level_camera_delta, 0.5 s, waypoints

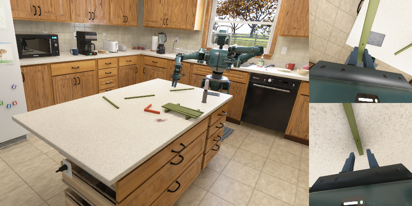R 240 574 2141, -13 98 -14, 45 -7 -89, 36. L 765 367 2091, -6 99 -15, -93 0 37, 17. Base. Camera 630, 2 34 94, 100 -6 0

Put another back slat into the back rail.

R502538500 L500500500500500500483 B500500500
